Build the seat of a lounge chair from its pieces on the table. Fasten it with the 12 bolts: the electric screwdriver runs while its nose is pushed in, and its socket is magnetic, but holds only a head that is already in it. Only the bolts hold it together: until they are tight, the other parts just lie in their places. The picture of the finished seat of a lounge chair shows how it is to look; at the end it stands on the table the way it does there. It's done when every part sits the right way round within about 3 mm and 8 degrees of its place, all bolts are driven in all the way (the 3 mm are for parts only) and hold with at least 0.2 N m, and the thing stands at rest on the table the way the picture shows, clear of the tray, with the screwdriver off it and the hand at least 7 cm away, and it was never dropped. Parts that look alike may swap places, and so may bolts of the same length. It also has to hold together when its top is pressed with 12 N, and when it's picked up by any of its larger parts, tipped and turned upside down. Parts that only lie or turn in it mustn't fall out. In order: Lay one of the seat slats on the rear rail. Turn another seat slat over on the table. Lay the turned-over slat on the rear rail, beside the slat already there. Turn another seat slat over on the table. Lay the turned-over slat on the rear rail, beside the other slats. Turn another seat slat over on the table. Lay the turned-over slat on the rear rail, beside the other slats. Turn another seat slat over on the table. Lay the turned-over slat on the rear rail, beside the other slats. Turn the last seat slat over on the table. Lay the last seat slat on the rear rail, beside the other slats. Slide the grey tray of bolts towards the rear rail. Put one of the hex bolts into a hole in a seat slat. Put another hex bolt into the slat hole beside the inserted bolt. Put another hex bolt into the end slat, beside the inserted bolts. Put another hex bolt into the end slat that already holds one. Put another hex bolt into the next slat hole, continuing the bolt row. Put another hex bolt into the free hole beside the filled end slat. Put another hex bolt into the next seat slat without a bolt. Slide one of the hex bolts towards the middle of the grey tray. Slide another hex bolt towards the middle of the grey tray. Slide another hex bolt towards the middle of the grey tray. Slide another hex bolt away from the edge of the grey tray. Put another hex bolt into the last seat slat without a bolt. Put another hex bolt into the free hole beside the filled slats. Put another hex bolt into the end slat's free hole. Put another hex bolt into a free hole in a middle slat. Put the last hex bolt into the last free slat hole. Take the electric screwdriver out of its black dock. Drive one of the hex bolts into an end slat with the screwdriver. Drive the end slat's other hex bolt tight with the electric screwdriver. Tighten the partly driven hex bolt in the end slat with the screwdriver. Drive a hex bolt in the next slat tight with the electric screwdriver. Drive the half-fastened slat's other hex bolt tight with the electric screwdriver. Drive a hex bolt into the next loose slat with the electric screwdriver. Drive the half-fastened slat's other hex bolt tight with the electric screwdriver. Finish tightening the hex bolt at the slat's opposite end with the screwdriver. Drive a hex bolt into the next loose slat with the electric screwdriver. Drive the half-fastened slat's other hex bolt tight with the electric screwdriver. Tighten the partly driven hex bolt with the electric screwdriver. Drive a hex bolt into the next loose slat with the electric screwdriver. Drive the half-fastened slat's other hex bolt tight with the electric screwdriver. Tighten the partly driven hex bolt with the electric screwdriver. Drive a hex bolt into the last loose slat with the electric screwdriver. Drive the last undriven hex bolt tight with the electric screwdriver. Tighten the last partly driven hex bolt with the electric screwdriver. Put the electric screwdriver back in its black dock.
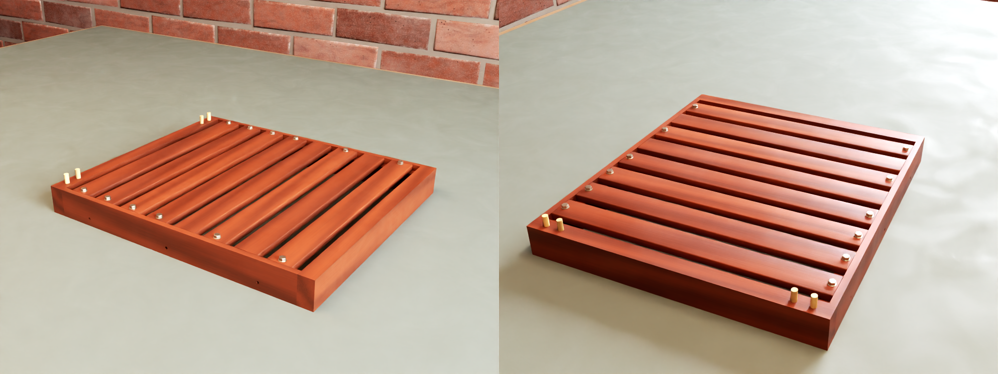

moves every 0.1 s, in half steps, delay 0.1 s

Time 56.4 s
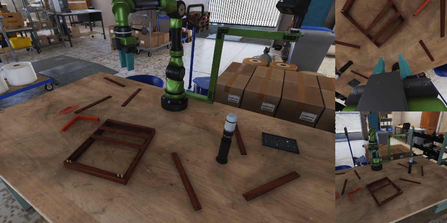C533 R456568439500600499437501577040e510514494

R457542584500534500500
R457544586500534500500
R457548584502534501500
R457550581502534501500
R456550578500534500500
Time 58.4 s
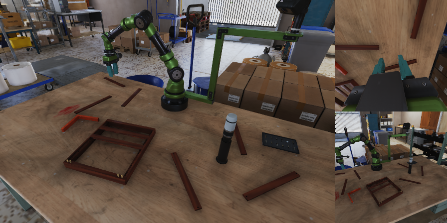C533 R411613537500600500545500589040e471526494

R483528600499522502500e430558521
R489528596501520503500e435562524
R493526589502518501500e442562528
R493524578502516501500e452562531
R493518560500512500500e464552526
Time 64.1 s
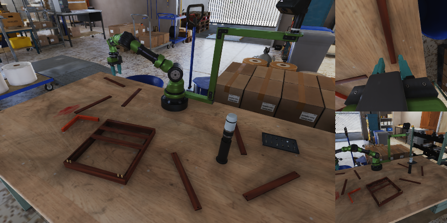C533 R407628571500600500566500575040e445553505

R500564500e474556486
R499554502
R502540501
R502526501
R502514501502500501503
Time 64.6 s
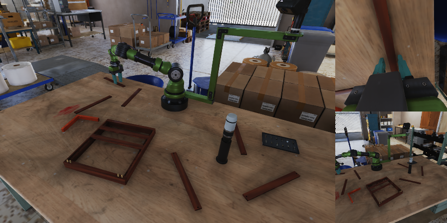C533 R407643571500600500566500575037e439565503

R500506500
hold
hold
R500498500500500500497
hold
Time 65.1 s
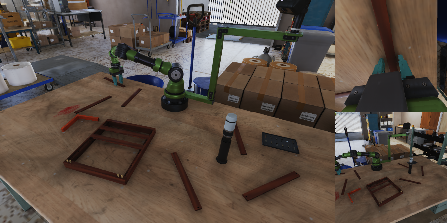C533 R408645571500600500566500575040e439566503

hold
hold
R499500502500500500497
hold
R500502500500500500497
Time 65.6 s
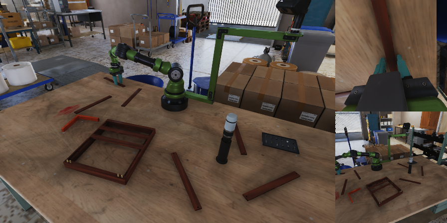C533 R407645571500600500566500575034e439566503

hold
R501500498500500500497
hold
R500500500500500500497
hold
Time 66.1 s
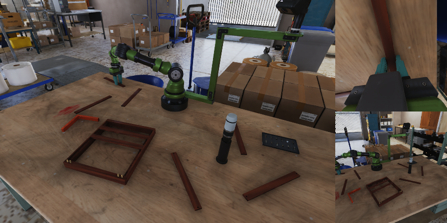C533 R408645571500600500566500575025e439566503

R500500500500500500497
hold
R500500500500500500497
R500500500500500500497
R500500500500500500497
hold
R500500500500500500497
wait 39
R500498500
R499492502
R499484502
R502472501
R502462496500498500500e506484494
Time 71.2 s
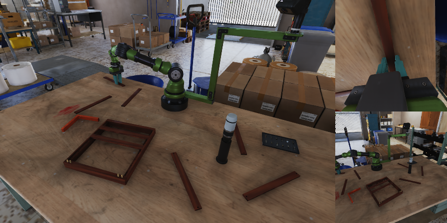C533 R407643571500600500566500575024e439565503

R497458485500490500500
R488458471500480500500
R480462448498468499500
R473470427498456499500
R471476414500446500500e518468446
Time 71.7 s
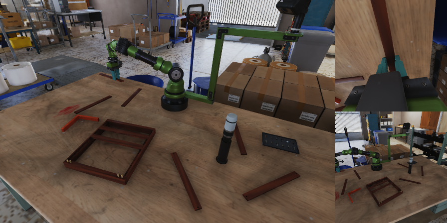C533 R405632564500600500554500584024e442558498

R470480407500442500500
R474484404498440499500
R477486406497440501500
R485490406497440501500e527474453
R490492404500440500500
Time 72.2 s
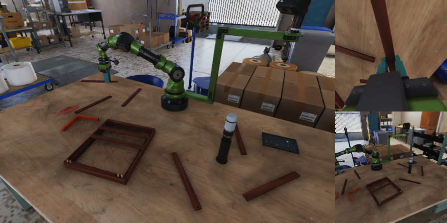C533 R398627539500600499501501600024e448549484

R493492403500440500500
R496490405498440499500
R500492407498440499500
R504494407498440499500
R507492406498440499500e536478471
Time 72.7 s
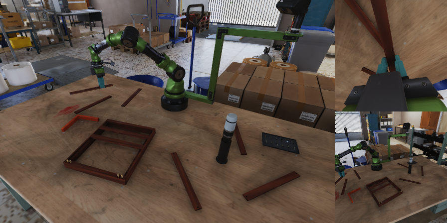C533 R396625512500600499445501584024e458541473

R510490405500440500500
R511492406499440502500
R516492411497440501500
R520494416498440499500
R524498417498442499500e529486484
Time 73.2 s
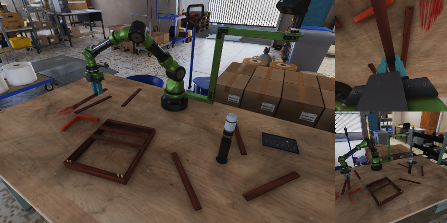C533 R399623486501600499408501539024e468535467

R530498418498442499500
R534496419498440499500
R538496421497440501500
R542498425497440501500
R548498428498440499500
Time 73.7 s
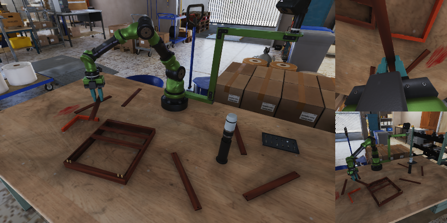C533 R408622463502600498402501482024e477530464

R549498429498440499500
R549500433498440499500
R551502439498440499500e528490494
R556504442498440499500
R558506443497442501500
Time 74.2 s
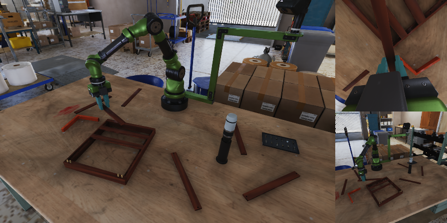C533 R422622444503600498429501430024e485526464

R555506448497448501500
R546506457498458499500
R532506470500470500500
R518504483500482500500
R508502493
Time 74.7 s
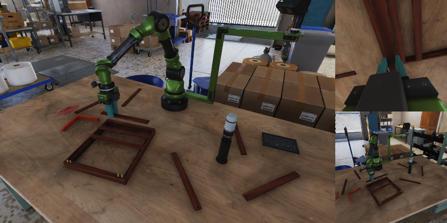C533 R435623431503600499466500406024e490524464

R503500499498498499500
hold
R500500500
hold
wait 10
R500500500502500501500
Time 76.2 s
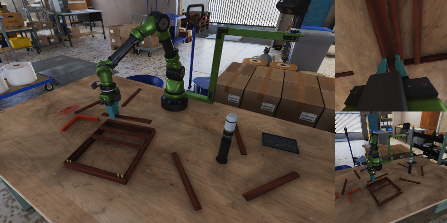C533 R436624430503600498470499405024e491524465

hold
hold
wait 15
R500504500
R503514504
R504526505
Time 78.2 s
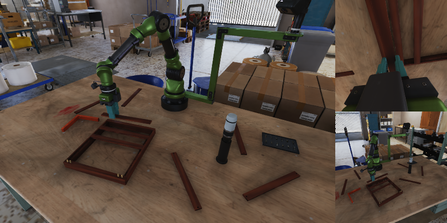C533 R436624430503600499470500405024e491524464

R501540503
R497546501
R498542499
R499532497
R500520500
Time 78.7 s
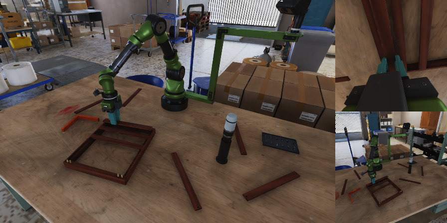C533 R436634431503600499470500405024e487527460

R499510502
R499506502
R497506501
R497504501
R497502501501500503500
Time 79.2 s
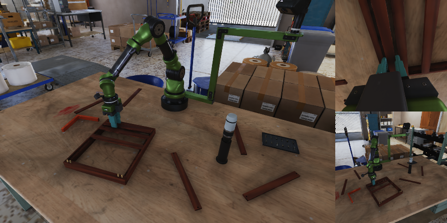C533 R436638431503600499470500405024e485529459

R499500502502500505500
R499500502
hold
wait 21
R500502500502500501506
hold
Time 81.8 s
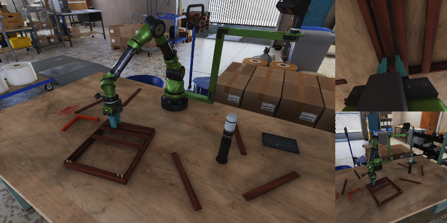C533 R436638431501600500470500405024e486528459

hold
hold
hold
R500500500
hold
hold
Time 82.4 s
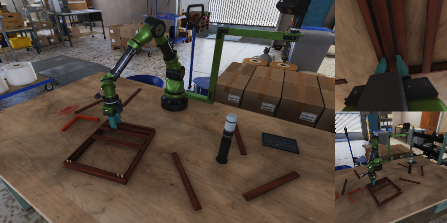C533 R436638431500600501470501405030e486529458

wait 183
R500496500
R500490500
R499482502497502501500
R494476506497506501510
R483472518498516499500
R471472530495526497500e500494513
